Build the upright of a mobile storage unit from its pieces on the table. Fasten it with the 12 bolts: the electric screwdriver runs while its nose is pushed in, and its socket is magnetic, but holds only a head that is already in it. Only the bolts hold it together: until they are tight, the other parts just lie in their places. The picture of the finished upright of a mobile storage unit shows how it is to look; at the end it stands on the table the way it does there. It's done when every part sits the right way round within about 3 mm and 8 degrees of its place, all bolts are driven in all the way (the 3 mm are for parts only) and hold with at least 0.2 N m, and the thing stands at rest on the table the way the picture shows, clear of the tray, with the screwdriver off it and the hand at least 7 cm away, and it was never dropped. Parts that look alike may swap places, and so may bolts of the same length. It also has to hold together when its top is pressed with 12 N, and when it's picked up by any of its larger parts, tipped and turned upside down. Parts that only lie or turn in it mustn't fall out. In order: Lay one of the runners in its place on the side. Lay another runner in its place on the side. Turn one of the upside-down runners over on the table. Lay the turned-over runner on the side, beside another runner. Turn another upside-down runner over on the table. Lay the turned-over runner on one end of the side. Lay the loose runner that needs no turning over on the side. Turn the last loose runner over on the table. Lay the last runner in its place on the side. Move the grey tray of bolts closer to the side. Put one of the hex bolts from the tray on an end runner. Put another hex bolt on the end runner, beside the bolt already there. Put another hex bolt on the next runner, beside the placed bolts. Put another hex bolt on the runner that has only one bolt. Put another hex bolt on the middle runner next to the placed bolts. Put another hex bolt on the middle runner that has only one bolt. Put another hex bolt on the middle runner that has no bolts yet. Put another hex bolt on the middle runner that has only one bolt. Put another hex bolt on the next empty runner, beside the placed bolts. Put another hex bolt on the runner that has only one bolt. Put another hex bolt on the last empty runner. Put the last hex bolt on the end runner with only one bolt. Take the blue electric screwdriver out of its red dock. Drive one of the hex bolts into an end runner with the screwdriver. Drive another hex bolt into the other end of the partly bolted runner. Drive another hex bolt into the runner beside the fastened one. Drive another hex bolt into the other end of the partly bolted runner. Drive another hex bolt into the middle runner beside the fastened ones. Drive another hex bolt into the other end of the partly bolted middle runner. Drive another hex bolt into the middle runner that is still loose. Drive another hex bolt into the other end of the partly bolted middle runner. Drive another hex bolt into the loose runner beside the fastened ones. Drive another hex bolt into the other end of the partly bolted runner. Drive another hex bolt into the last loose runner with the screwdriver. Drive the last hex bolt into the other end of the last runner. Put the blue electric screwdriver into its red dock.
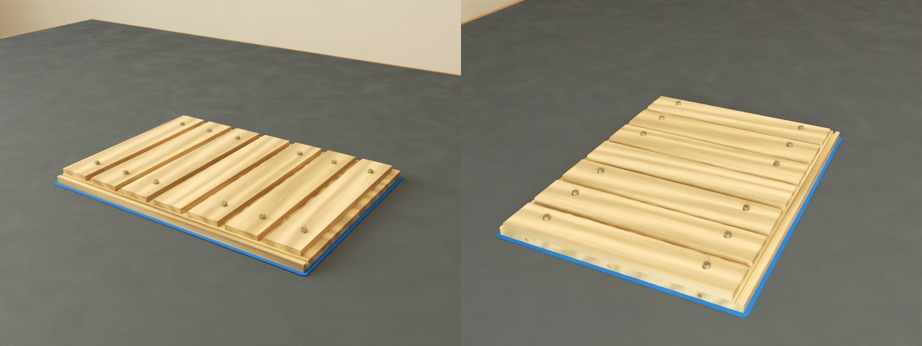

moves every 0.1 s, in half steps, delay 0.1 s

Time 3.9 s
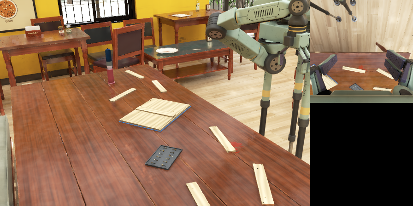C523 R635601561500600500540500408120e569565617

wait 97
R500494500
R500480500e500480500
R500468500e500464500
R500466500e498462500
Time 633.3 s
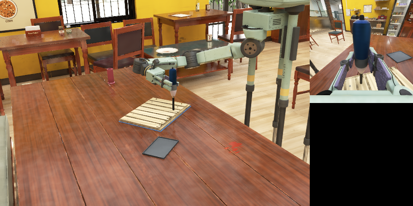C523 R516633620567520428427499431037e549631714

hold
hold
hold
hold
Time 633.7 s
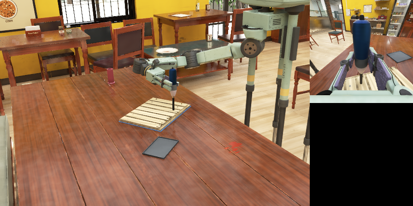C523 R516633619567520428427499431037e549631714

hold
hold
hold
hold
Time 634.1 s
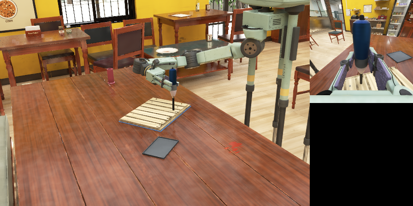C523 R516633620568520429428499431037e549631714

R500506498
hold
hold
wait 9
R502502500
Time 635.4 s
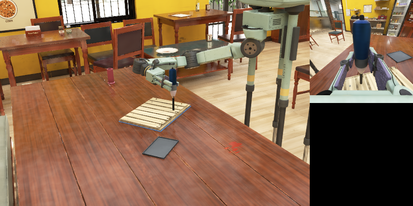C523 R516633619567520429427499431037e549631714

R502498500
R502488500
R505480497504500501500
R516468488510498508500
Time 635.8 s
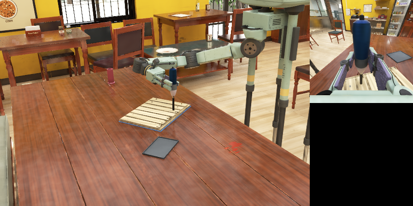C523 R516631619567521429427499431037e549629715

R528468477516496515500
R541482464524494525500
R552494457530492532500
R561506451536490539500
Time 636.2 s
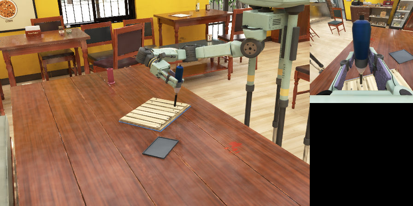C523 R525627612564545438431499428037e546618715

R568518448538490543500e483410481
R567528452539490545500
R566536458537490545500
R563540463537490545500
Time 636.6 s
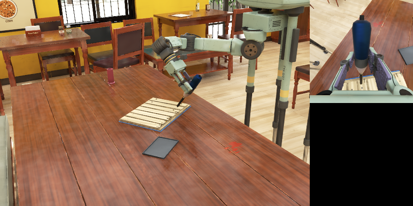C523 R539633601547579461437499422037e543599709

R562546465535490547500
R555550471533490548500
R548556479533490546500
R537560483530490540500
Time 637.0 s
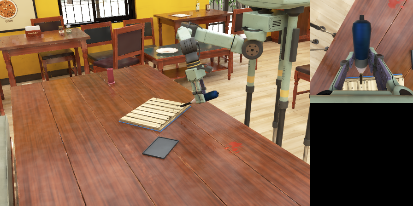C523 R552645595516598488443499418037e543581692

R528564488525492537500
R518558496519494530500
R509542502513496520500e493506459
R505526503507498511500e487524478
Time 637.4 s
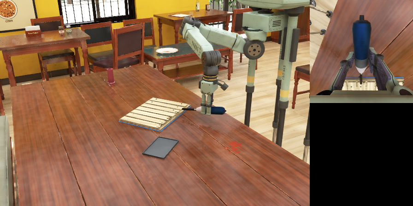C523 R556657593495600503447500415037e544576679

R502514502503498505500e490524492
hold
R502498500
hold
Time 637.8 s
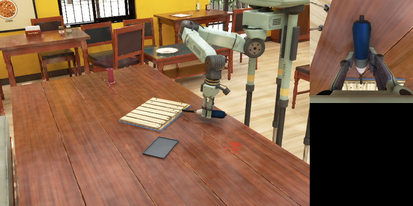C523 R557660593491599505448500414037e542580676

hold
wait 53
R496498499
R493500497
R487502495
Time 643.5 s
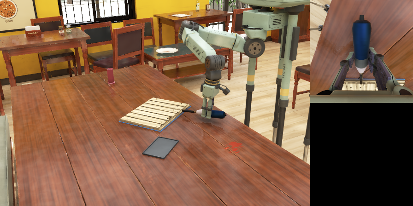C523 R556661593491599505448500414037e542580676

R482502494
R483502496
R487502499
R490500502
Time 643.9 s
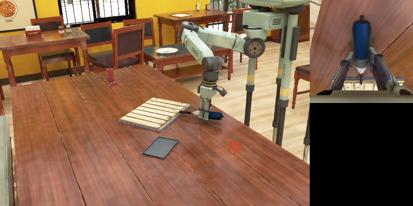C523 R552662592491599505448500414037e541581676

R491498504
R493498506
R495498505
hold
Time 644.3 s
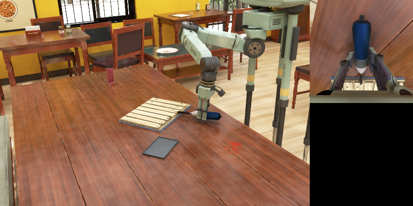C523 R551662593491599505448500414037e541582677

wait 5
R496498501
hold
hold
R497500505
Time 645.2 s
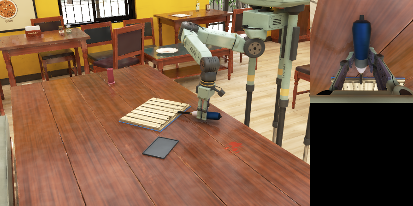C523 R551662593491599505448500414037e541582677

hold
R496502501
hold
R498500502
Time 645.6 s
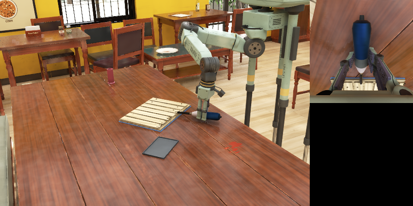C523 R551663593491599505448500414037e541582677

hold
R498500502
R497500503
R495500503
R493500506
R493500506
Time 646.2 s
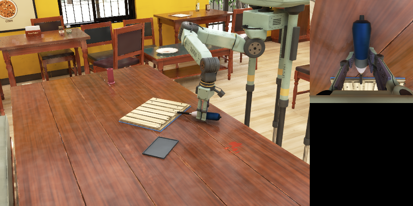C523 R550663593491599505449500414037e541582677

hold
hold
R495502503
hold
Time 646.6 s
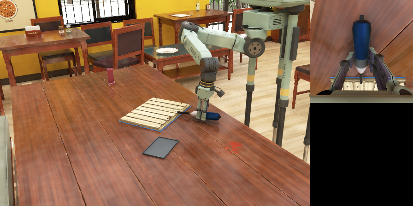C523 R550663594490599506448500414037e541582677

hold
hold
hold
hold
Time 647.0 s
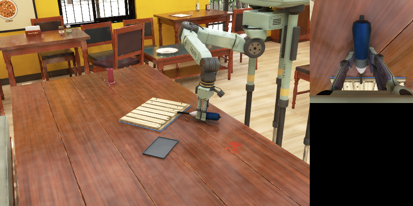C523 R550663594490599506449500414037e541582677

hold
R495500503
R496498501
R498496498
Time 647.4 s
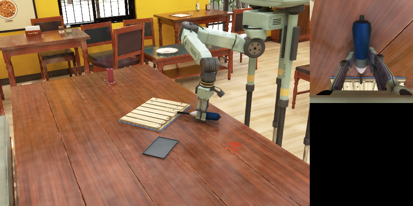C523 R550663594490599505448500414037e541582677

R499484496497502497500
R498468492494506491500
R490446492486512483500
R474432496482516475500
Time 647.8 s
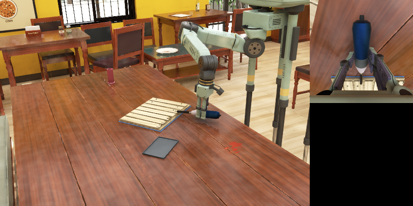C523 R550658592496600502446500416037e541582681

R450432505477520470500
R432440515474526469500
R421450524473528469500
R418456529471526474500
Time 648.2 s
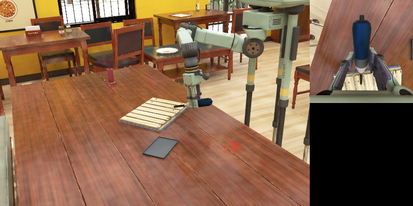C523 R538644594517597483432499427037e541588696

R413460534472526476500
R411462541470528476500
R412466547468528477500
R415468548469526480500
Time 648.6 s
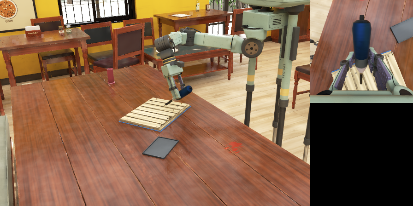C523 R519636602529586457418499443037e543598709

R417468552469526482500
R420468555467526483500
R420472561463528484500
R424478562466526487500
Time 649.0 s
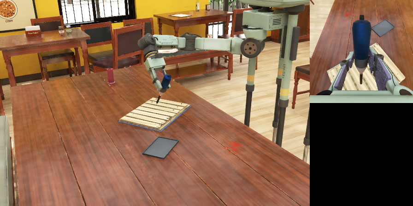C523 R503630613529571435409499458037e546606716

R432486563469524489500
R448494553471518490500
R469502536478512495500
R486506520489506498500
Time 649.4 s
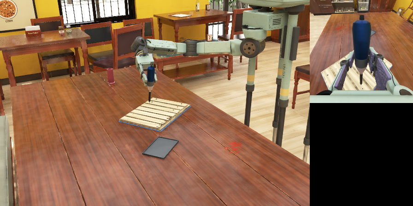C523 R487627627521548415403499476037e551619724

R495502507496502499500
hold
hold
R502498500
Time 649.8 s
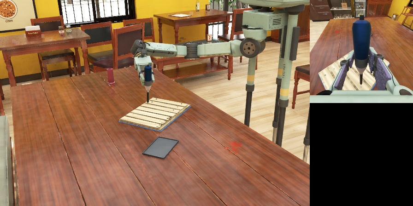C523 R486628628520545413403499477037e551620724

hold
hold
hold
hold
hold
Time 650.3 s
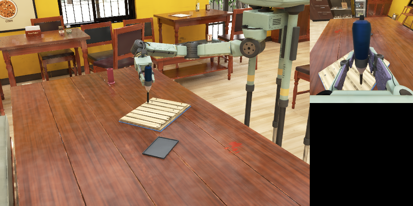C523 R486628628520545413403499477037e551620725

hold
hold
hold
hold
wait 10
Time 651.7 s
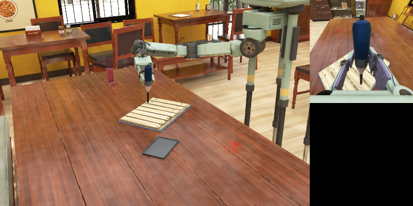C523 R486628628520545413403499477037e551620724

hold
hold
hold
hold
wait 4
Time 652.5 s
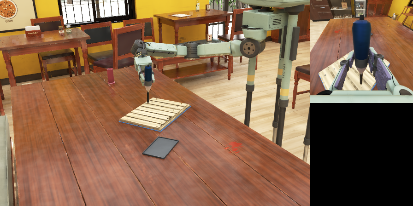C523 R486628628520545413403499477037e551620724

hold
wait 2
R499500504
R497502507
R498504509
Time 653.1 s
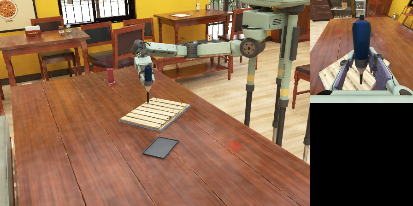C523 R486629629520545413403499477037e551620725

R498504509
R498504509
R497504507
R499504504
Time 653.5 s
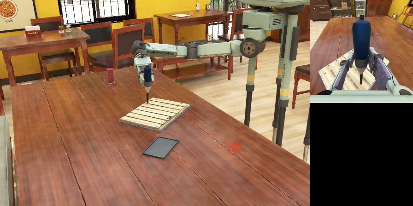C523 R486630630520545413403499477037e552621725

R500504502
hold
hold
R498502500
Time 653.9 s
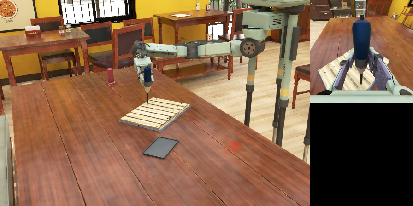C523 R485630631520545413403499477037e552621725

R498500498
R502500500
R504500501498500500500
R502498500
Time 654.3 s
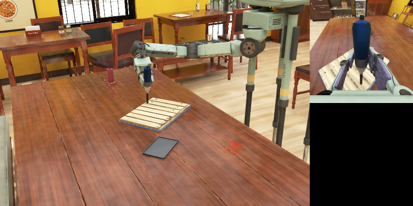C523 R485630631520545413403499477037e552621725

R498498498
R499498496
R502498498
hold
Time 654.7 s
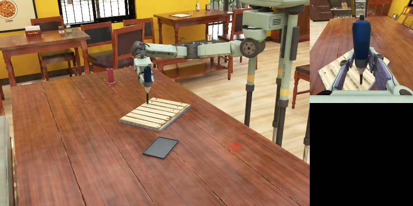C523 R486630630520545413403499477037e552621725

R500496498
R500498500498500498500
R501498504496500499500
R499498513489500498500
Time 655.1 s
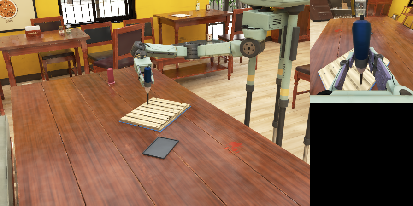C523 R486630630520544413403500477037e552622725

R496498519483500496500
R493500524481500496500
R493500524481500496500
R494502526480500494500
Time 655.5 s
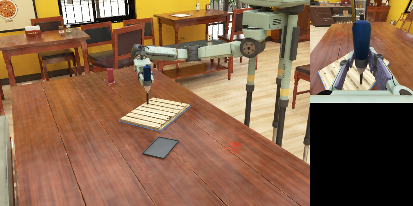C523 R485630635521533408403499477037e554627725

R495500524483500496500
R496500519485500497500
R497500515489500498500
hold
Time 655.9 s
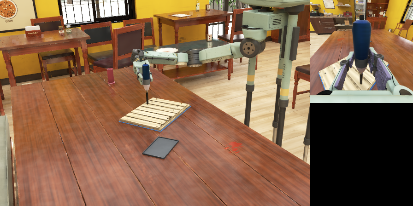C523 R484631639522522405403499477037e555632725

R500498502498500498500
hold
R500498500500500500500
Re500538471
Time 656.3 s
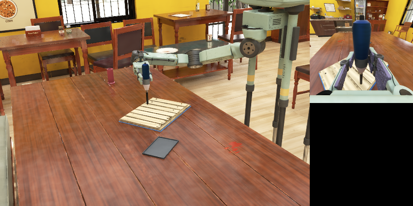C523 R483631640522520404403499477037e555633725

R500500500
R500506500
R500502500
R500506500
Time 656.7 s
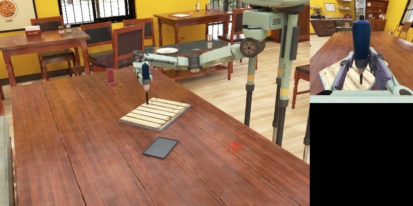C523 R483631640522520405403499477037e555638721

R500508500
hold
R500506498
R500508498
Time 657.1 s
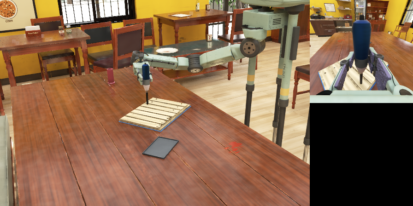C523 R483632640522520404403499477037e555638721

hold
hold
hold
hold
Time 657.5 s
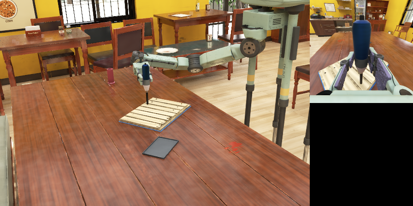C523 R483632640522520404403499477037e555638721

R500506500
hold
hold
R500508500
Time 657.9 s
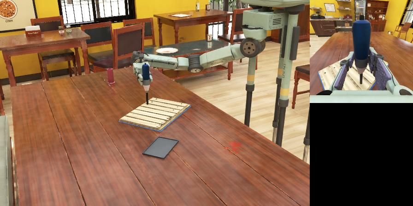C523 R483632640522520404403499477037e555638721

hold
hold
R500506498
hold
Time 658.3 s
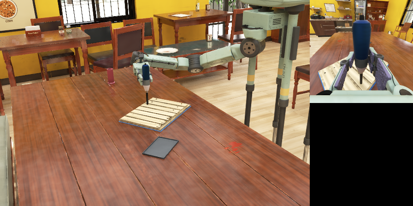C523 R483632640522519404403499477037e556638721

hold
R500508500
hold
hold
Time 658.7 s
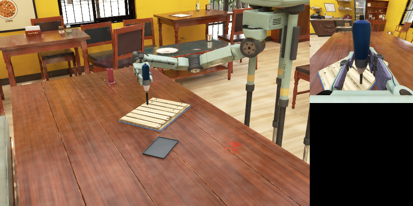C523 R483632640522520404403499477037e556638721

hold
R500508500
hold
hold
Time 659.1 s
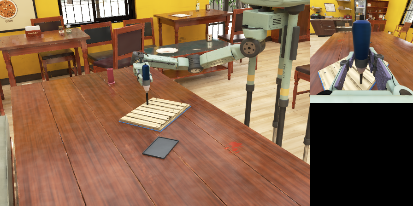C523 R483632640522519404403499477037e556639721

R500508500
hold
hold
R500508498
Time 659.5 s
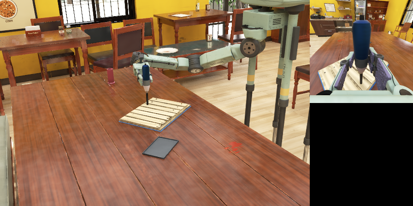C523 R483633640522519404403499477037e556639721

hold
R500508500
R500510500
hold
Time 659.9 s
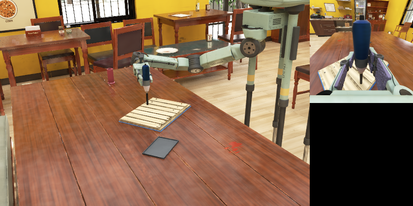C523 R483633640522519404403499477037e556639721

hold
hold
hold
hold
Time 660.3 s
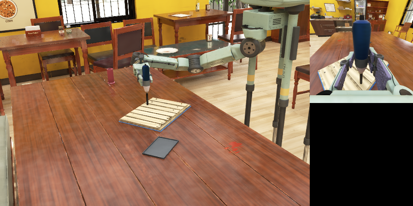C523 R483633640522519404403499477037e556639721

hold
hold
hold
hold
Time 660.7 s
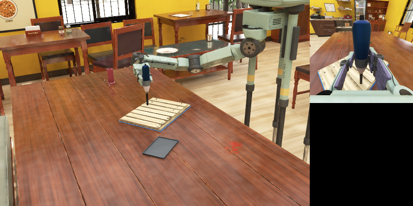C523 R483633640522519404403499477037e555639721

hold
hold
hold
hold
hold
